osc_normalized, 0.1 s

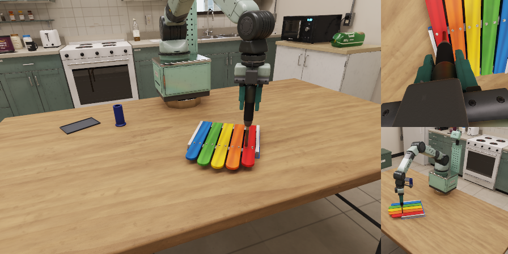R 593 39 179, 0 0 -100, -56 -83 0, 34. Camera 1168 -337 431, -86 28 -43, 32 95 -4

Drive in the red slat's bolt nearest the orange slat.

[0.000, 0.001, -0.009, 0.000, 0.000, 0.000, 0.48]
